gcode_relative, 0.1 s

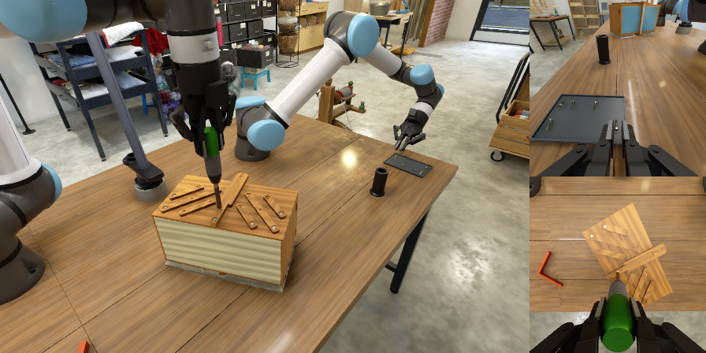R 425 -22 356, 1 1 -100, 0 100 1, 31. L 508 796 44, 1 -85 -52, -100 -1 0, 10. Camera 854 -306 619, -58 58 -57, 72 70 -3

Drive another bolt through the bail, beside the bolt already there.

T1 G91 G1 X-0.6 Y0.1 Z-1.1 A0.0 B0.0 C0.0 S21.2
